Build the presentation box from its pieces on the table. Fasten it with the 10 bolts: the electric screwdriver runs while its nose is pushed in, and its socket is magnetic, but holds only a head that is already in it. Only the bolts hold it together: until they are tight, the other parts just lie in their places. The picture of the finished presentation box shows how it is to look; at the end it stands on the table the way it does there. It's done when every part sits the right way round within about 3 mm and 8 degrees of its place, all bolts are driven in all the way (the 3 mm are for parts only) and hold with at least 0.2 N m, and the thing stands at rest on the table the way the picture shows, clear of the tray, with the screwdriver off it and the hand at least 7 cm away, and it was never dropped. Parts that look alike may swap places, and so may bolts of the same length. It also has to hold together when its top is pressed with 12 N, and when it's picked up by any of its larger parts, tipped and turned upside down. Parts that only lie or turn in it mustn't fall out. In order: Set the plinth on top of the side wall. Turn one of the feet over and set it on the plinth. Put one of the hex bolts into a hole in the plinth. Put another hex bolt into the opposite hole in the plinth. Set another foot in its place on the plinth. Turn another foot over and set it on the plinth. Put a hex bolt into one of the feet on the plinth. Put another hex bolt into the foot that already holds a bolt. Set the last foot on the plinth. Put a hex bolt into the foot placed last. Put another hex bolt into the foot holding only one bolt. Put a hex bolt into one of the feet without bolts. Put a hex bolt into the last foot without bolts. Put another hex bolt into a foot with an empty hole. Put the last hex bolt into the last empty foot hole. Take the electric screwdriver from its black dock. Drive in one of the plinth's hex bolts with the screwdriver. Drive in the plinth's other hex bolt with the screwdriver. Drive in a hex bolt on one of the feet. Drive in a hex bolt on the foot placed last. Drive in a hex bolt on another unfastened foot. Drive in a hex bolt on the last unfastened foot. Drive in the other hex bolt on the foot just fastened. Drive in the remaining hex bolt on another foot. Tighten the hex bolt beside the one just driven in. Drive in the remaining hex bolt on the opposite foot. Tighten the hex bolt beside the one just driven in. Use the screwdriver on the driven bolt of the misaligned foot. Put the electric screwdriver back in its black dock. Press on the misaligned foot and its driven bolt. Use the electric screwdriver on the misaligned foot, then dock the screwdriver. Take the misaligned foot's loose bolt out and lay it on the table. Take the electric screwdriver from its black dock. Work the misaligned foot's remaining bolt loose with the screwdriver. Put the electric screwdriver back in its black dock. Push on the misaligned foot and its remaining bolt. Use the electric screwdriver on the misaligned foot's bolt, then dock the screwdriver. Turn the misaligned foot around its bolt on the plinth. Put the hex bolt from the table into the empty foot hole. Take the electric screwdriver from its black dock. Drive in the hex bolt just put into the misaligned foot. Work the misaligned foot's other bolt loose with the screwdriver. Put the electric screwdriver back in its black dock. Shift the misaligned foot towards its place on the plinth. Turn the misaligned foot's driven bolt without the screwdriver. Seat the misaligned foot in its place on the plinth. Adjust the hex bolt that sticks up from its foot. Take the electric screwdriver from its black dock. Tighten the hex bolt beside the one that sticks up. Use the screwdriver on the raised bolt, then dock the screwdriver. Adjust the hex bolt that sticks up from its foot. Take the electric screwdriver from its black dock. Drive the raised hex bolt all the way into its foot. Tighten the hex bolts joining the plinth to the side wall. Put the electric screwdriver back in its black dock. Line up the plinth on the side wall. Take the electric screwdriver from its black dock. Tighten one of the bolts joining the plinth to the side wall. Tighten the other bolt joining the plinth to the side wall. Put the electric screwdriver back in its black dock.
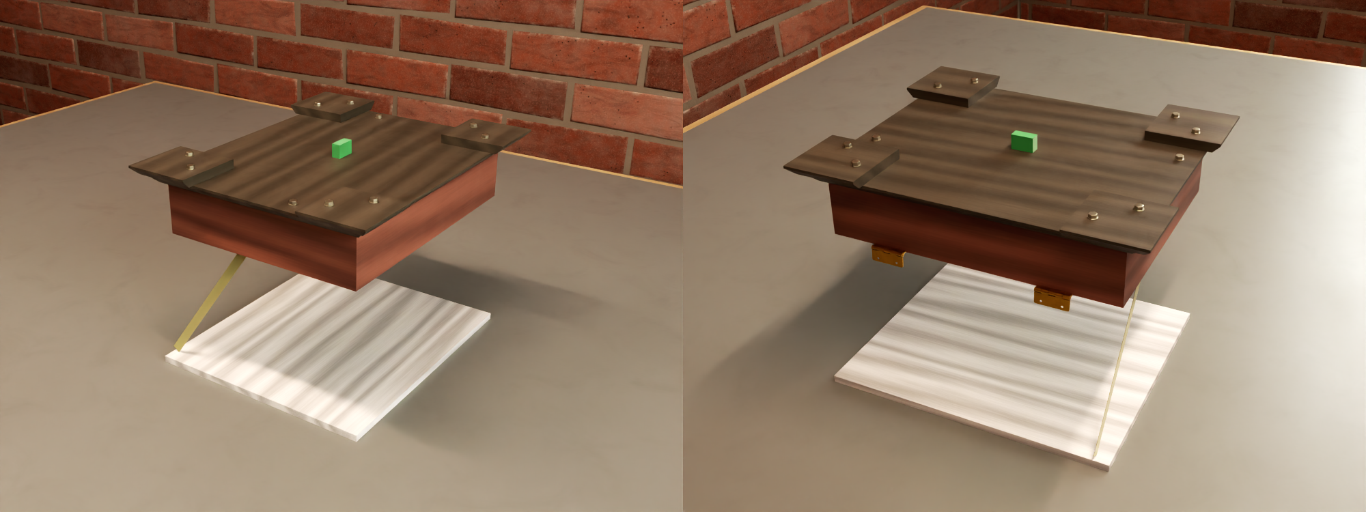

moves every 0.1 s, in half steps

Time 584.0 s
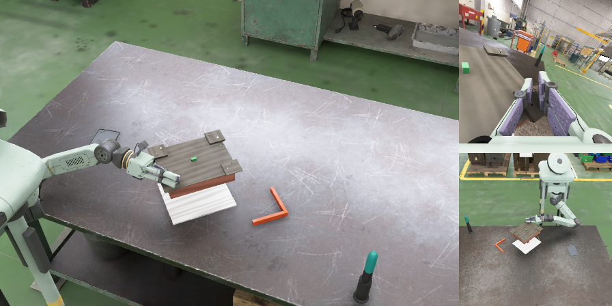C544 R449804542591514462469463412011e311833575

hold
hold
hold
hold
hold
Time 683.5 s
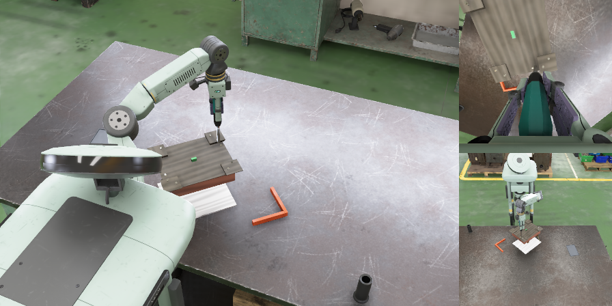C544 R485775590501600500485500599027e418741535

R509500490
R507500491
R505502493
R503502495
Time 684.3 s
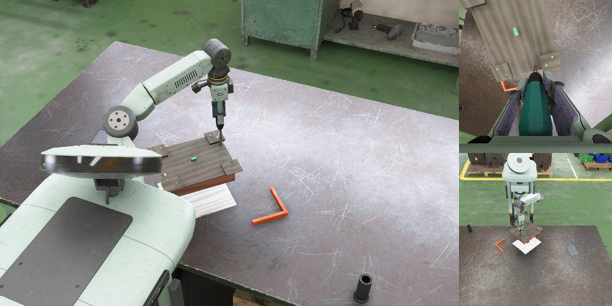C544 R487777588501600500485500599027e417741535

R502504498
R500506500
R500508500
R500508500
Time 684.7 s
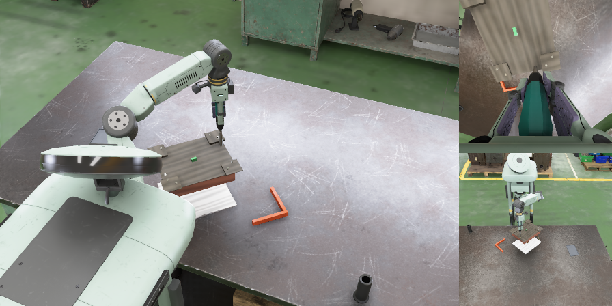C544 R487777588501600501485500599027e417741535

R500508500
hold
R500508500
hold
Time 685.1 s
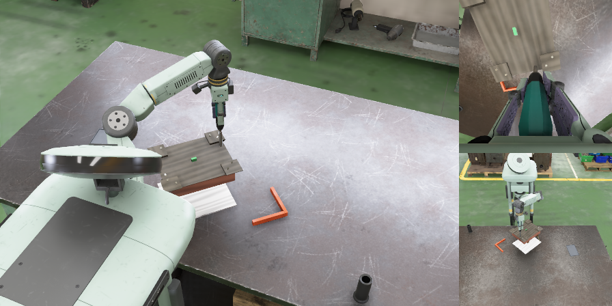C544 R487777588501600501485499599027e417741535

hold
hold
hold
hold
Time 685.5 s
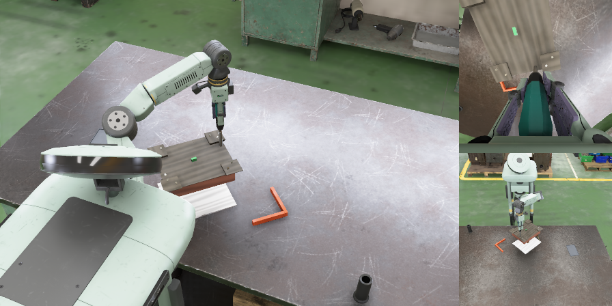C544 R487777588501600501485499599027e417741535

R500508500
hold
hold
hold
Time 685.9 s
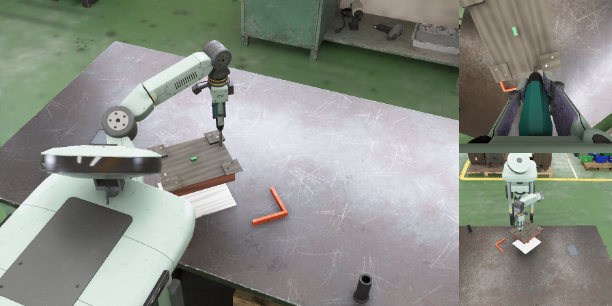C544 R487778588501600501485499599027e417741535

hold
R500508500
hold
hold
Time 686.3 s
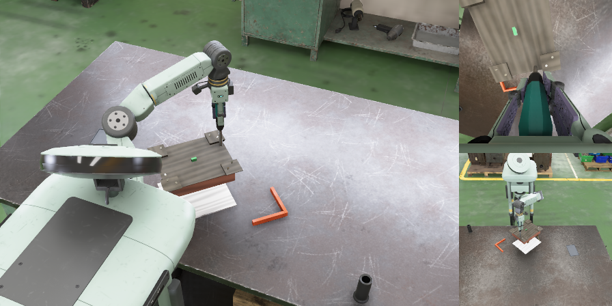C544 R487778588501600501485499599027e417741535

R500508500
hold
hold
hold
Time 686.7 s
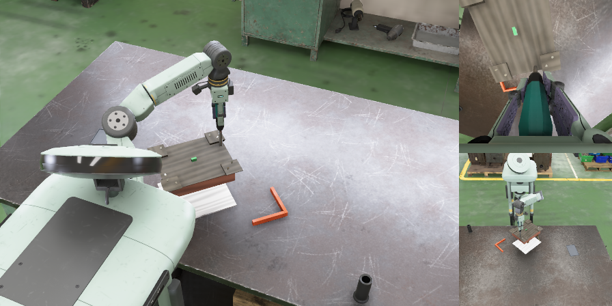C544 R487778588501600501485499599027e417741535

hold
hold
hold
R500508500
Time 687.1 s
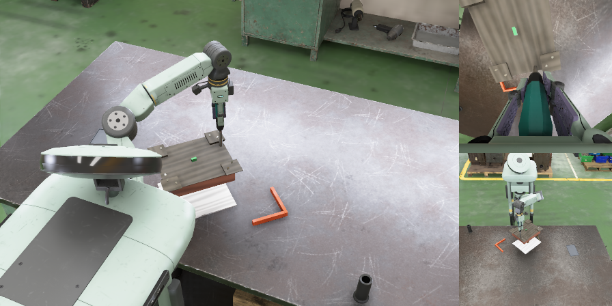C544 R487778588501600501485499599027e417741535

hold
hold
hold
R500506500
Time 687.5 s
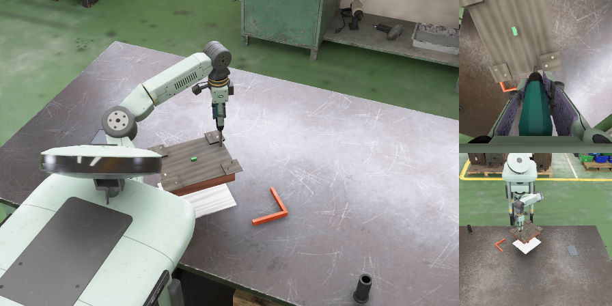C544 R487778588501600501485499599027e417741535

R500500500
R500496500
hold
R500498500
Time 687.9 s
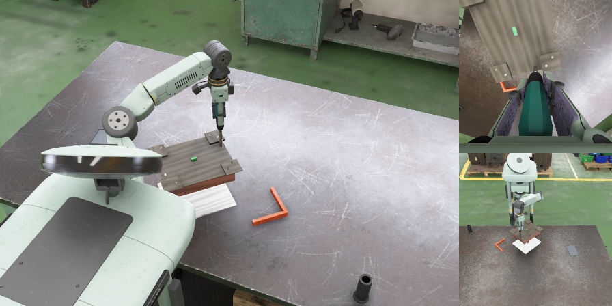C544 R487778588501600500485500599027e417741535

hold
hold
hold
R500504498
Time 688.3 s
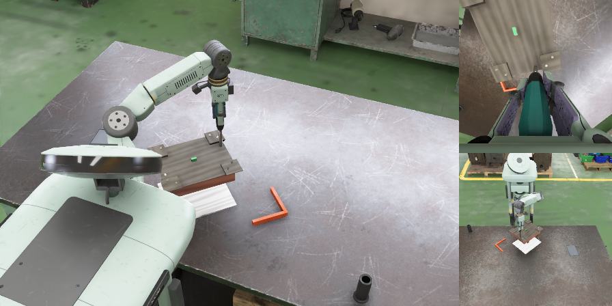C544 R487778588501600500485500599027e417741535

R500514498
R500518498
hold
hold
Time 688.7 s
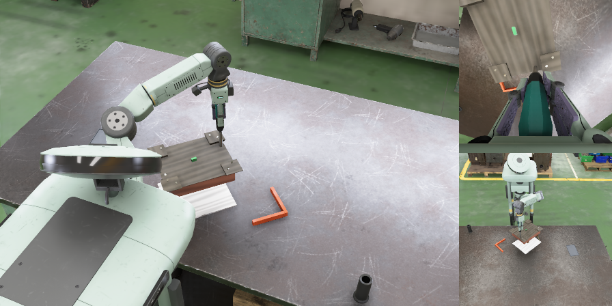C544 R487779588501600501485499599027e416742535

hold
hold
R500510502
hold
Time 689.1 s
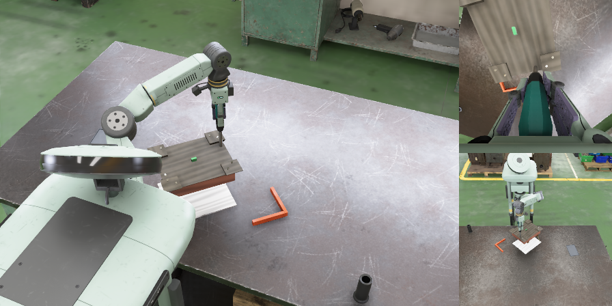C544 R487779588501600501485499599027e416742535

hold
R500506500
R500502500
R500496500
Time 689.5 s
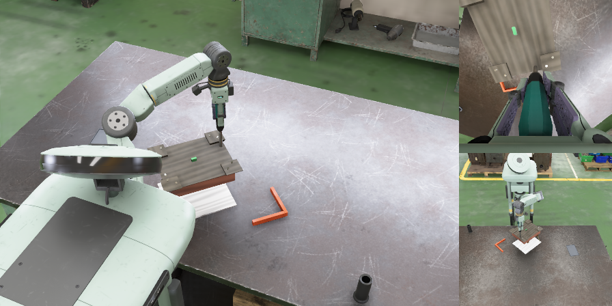C544 R487778588501600501485500599027e417742535

R500492500
hold
hold
R500498498
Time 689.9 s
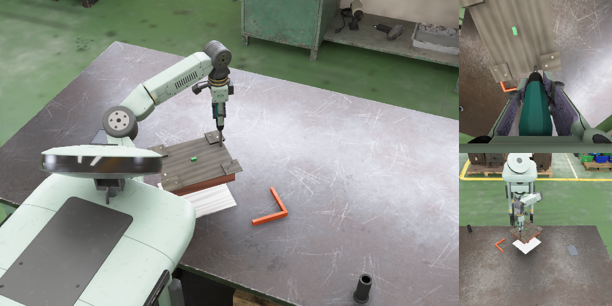C544 R487778588501600500485500599027e417741535

hold
hold
hold
hold
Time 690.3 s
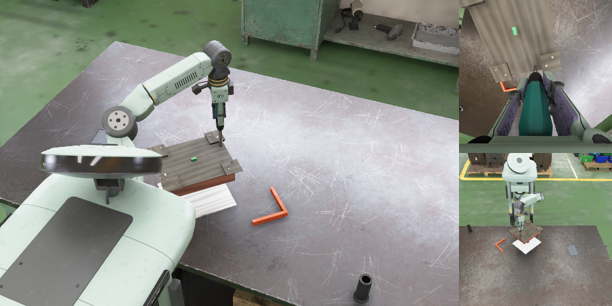C544 R487778588501600500485500599027e417741535

R500502500
R500510500
R500514500
R500502500
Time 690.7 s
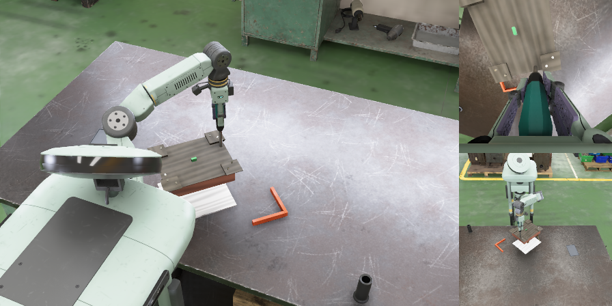C544 R487779588501600501485500599027e417742535

R500490500
hold
R500498498
hold
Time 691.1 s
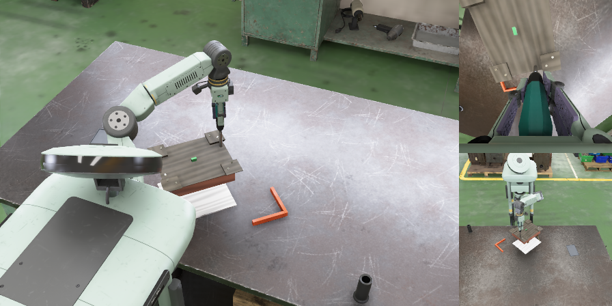C544 R487778588501600500485500599027e417741535

hold
hold
hold
hold
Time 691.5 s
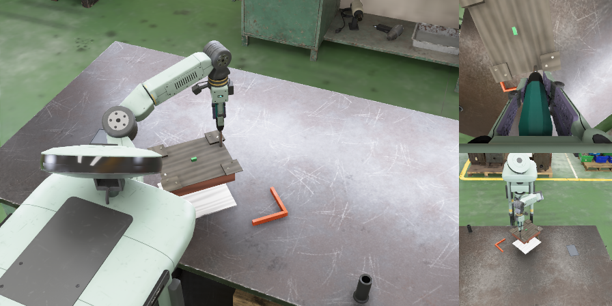C544 R487778588501600500485500599027e417741535

hold
R500498500498504500500
R500498500498540500500
R500498498500584500500
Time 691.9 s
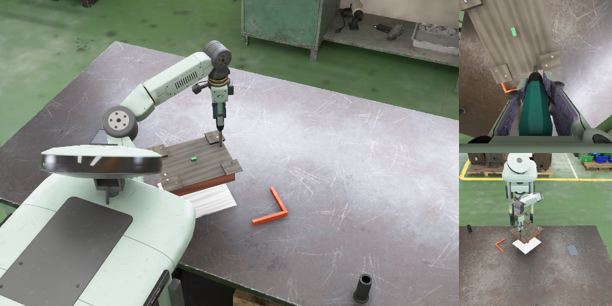C544 R487778588501600500494500600027e417742535

R500498498500610500500
R500498498498616500500
R500498500498616500500
R500498498498616500500
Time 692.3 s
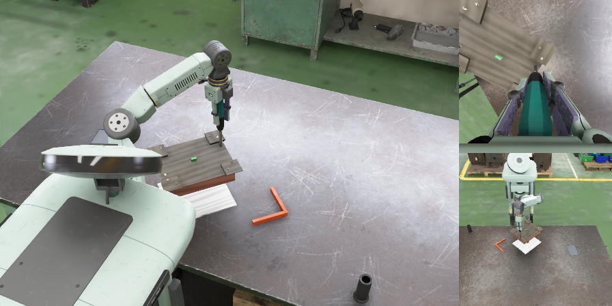C544 R487778588501600500567500574027e417747538

R500498498498616498500
R500498498498616498500
R500498498498616500500
R500498498498616500500e506526513
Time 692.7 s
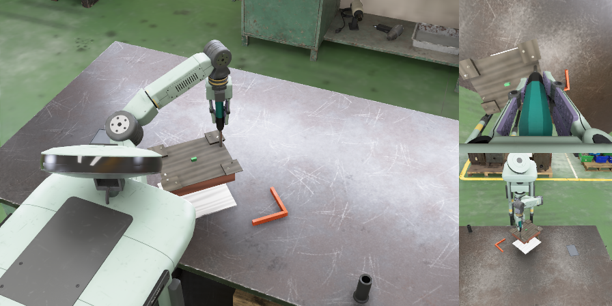C544 R487778588500600499600500501027e418751540

R500498498498616500500
R498498498498614500500e502500500
R498498498498614500500
R498498498498616500500
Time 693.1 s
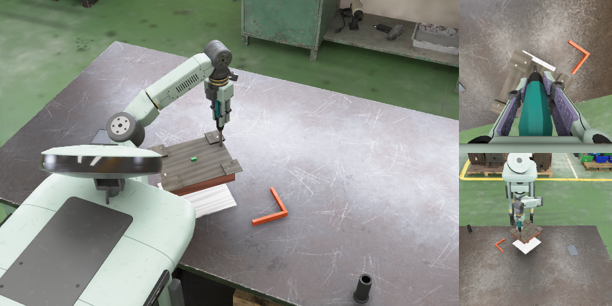C544 R487778588500600500569500427027e418753541

R500498500498616500500e504496499
R500498500498614500500
R500498498498616500500
R500498498498614502500e504502501
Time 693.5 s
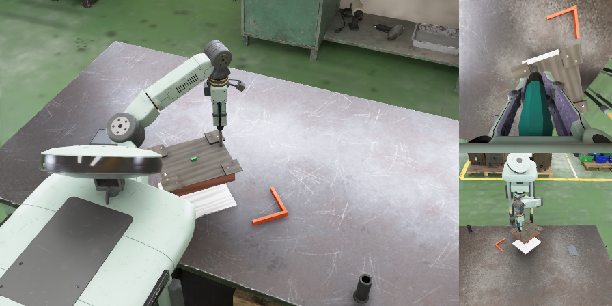C544 R487778588500600500493500400027e418754542

R500498498498574500500
R500498498498530500500
hold
hold
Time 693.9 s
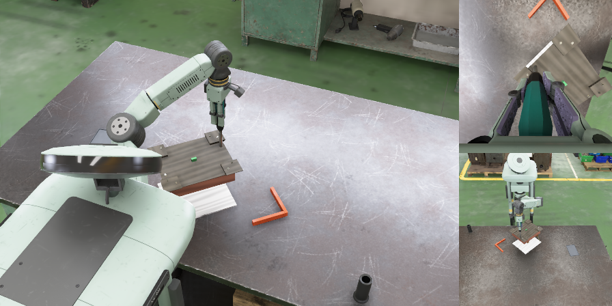C544 R487778588500600500461500408027e418754542

R500498498498500500500
hold
R498502500
hold
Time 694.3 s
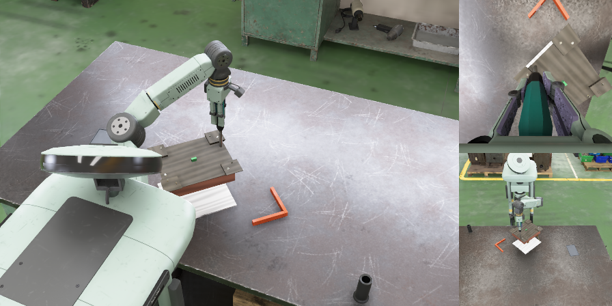C544 R487778588500600500461500408027e418754542

hold
R500502498498526500500
R500502498498568500500e500502500
R500502500498598502500e497490494
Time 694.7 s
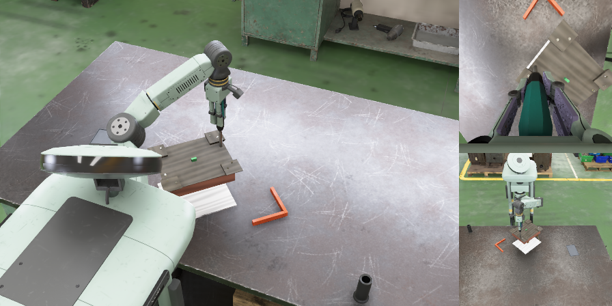C544 R487778588500600501443500418027e418754542

R500502500498608502500
R500502500498608500500
R500502500498608500500e500504500
R500502500498608500500e499494494
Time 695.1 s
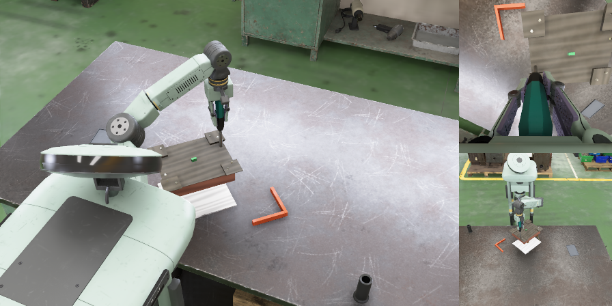C544 R486778588500600500402501481027e418754542

R500502498500606502500
R500502498500608502500
R500502500498608500500
R500500500498580500500
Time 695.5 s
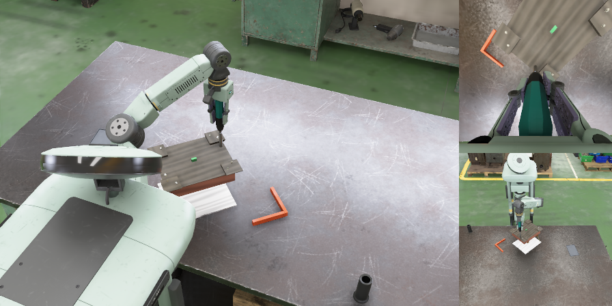C544 R486778588501600501416501554027e418755542

R500498500498540500500
hold
hold
hold
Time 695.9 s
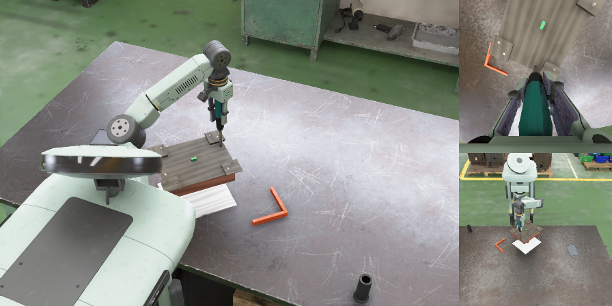C544 R486778588501600500427501568027e418756543

hold
hold
R500496498
R500492498
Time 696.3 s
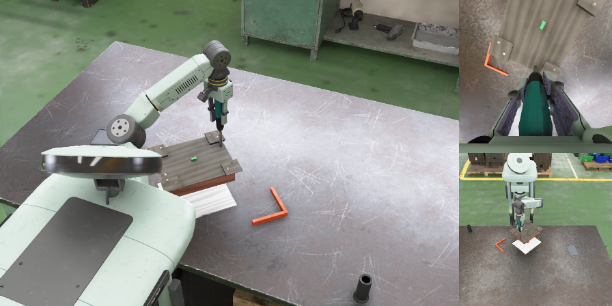C544 R486778588501600500426501568027e418756543

R500490498
R500488498
R502490500
hold
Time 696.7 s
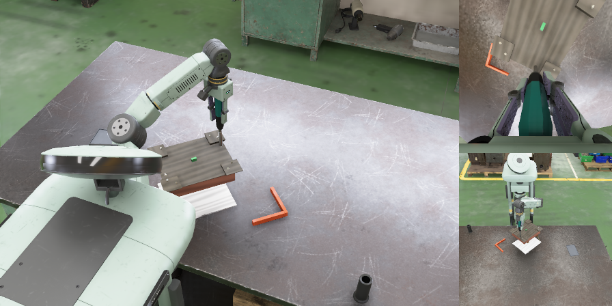C544 R487776588501600500426501568027e419755542

R500498500
hold
hold
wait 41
R500494500502500502500
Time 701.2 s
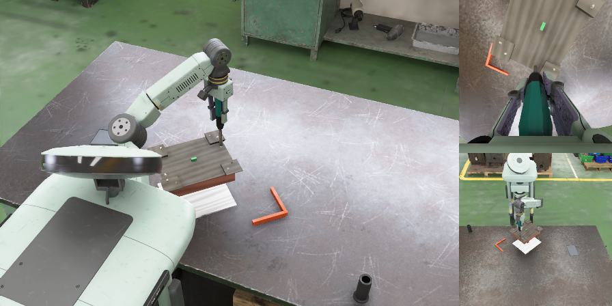C544 R487776588501600500426501568027e419755542

R500488500
R500482498500488500500
R497476496500470500500
R493480493500444500500
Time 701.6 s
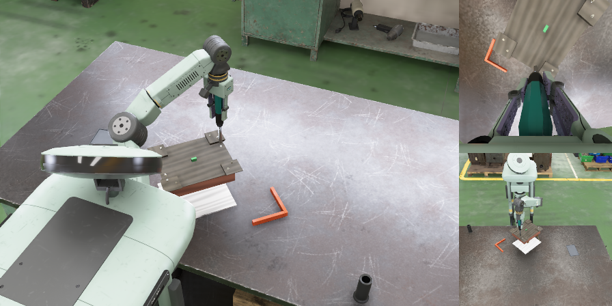C544 R486773587500600501417500556027e420753542

R490486490500416500500
R484494489500398500500
R481496485500390500500
R476498480500384500500
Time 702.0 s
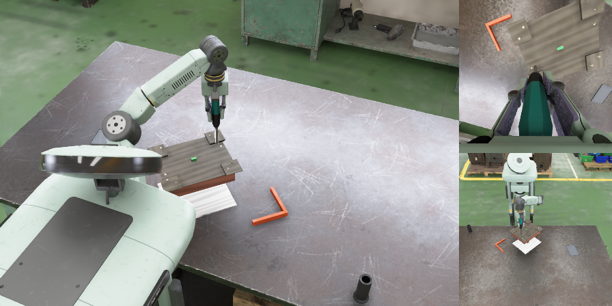C544 R483772585500600501401500487027e416749539

R471496474500386500500e461472472
R465498472500384500500
R460498468500382500500
R457498465498384498500
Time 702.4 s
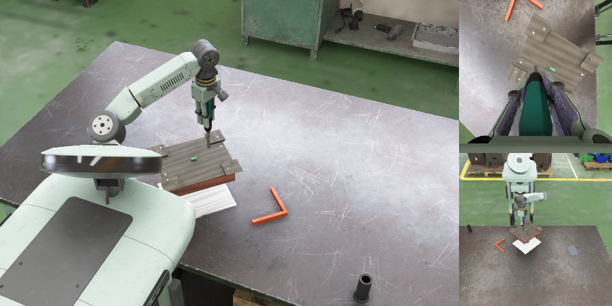C544 R476772579499600500442500418027e407744533

R457498465498386498500e451486466
R455498463500384500500e451490466
R453498461500384502500e452498470
R453496461498386500500e452502470
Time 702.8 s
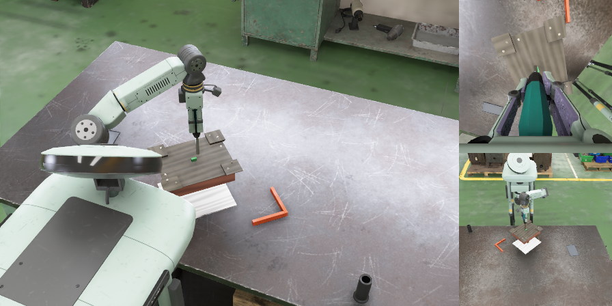C544 R466772571499600500521500402027e397741526

R450496460498382500500e451500466
R453496461498384500500e454502467
R452496459500382502500e454508467
R457498463500386502500e459518475
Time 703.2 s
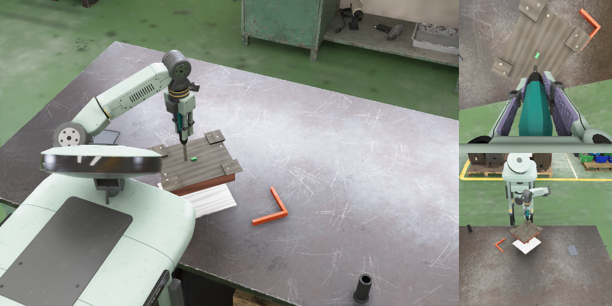C544 R456772563500600499586500450027e387742519

R458500467498384500500e462520478
R462500470498386500500e466518479
R467500471498386500500e469518483
R471498474500386500500e475516482
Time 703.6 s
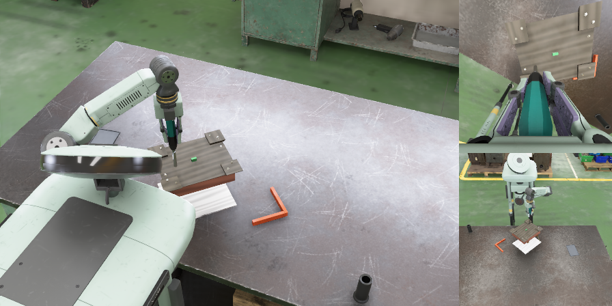C544 R450772557500600498598500518027e379746514

R476498478500382502500e479510481
R481500483500384502500e483510487
R483502487500384500500e486510492
R486502490500386500500e488506490
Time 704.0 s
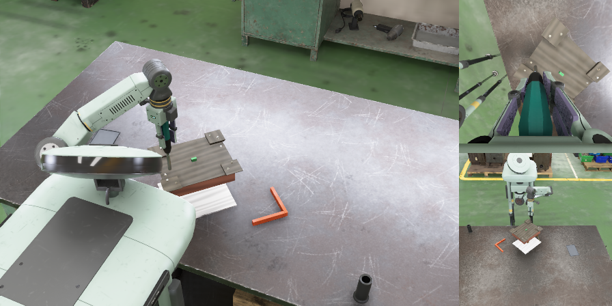C544 R445772554501600499553500585027e375749511

R491504493500392500500e490500490
R495504495500410502500e495500495
R495502497500436500500e496506499
R498500498500464500500
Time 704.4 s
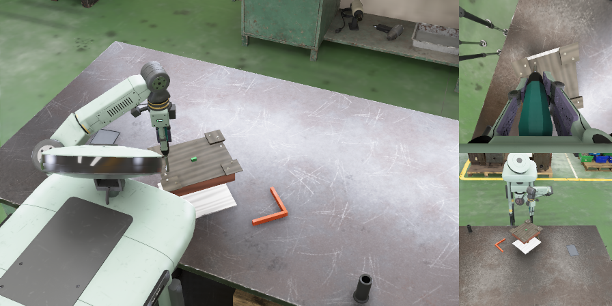C544 R443773553501600500489500599027e373749510

R498498498500484500500
R500498500
hold
hold
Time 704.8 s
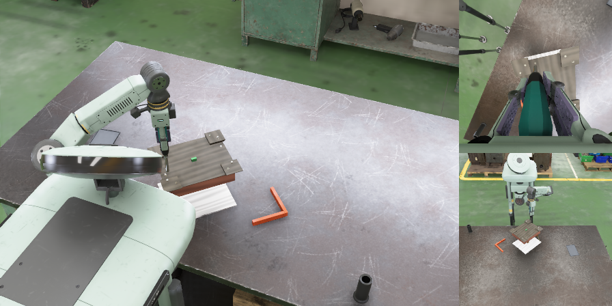C544 R443773553500600500485500599027e373749509

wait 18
R501498496
R504498489
R509498482
R512498478
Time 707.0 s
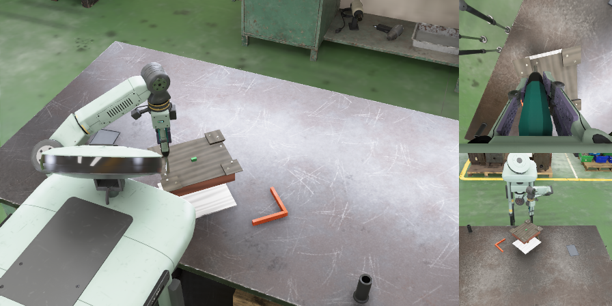C544 R444773551500600500485500599027e373748509

R514498475
R514498475500500498500
R513500480
R510504486
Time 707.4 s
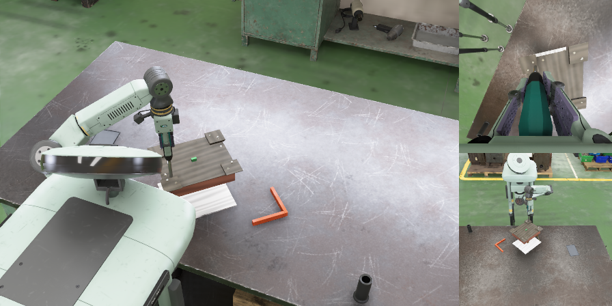C544 R447773546501600500485500599027e373747507

R505508491e497508505
R501510496
R500510500
R500508500
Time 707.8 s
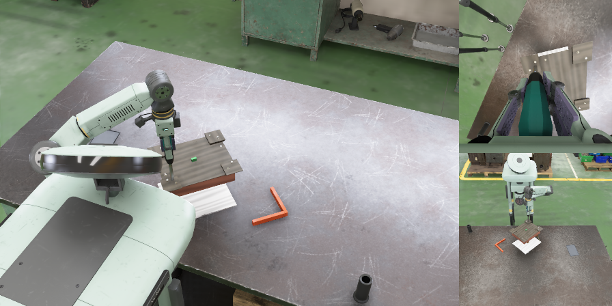C544 R448776545501600500485500599027e372749508

R500504500
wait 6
R500500500
hold
hold
hold
hold
hold
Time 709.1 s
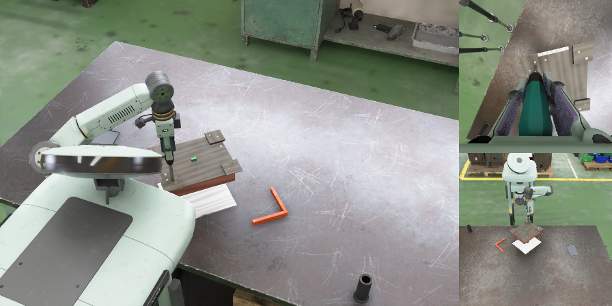C544 R448776545501600500485500599027e372749508

hold
hold
R500498500
R500494500
R500490500
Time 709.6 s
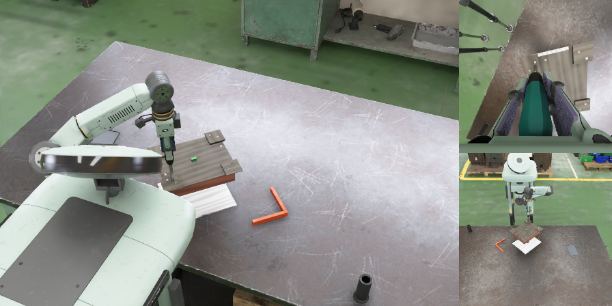C544 R447776545501600500485500599027e372749508

R500486500
R500486500
R500488500
R496492503
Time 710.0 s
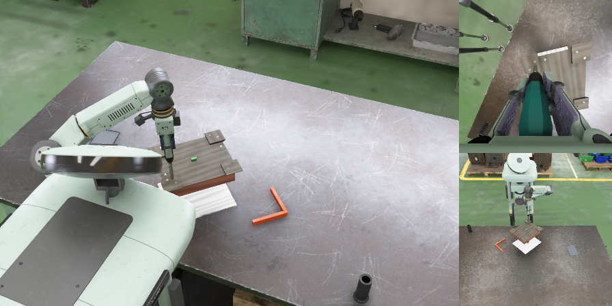C544 R447774545501600500485500599027e372748508

R495496505
R491500508
R491502508
R491502508
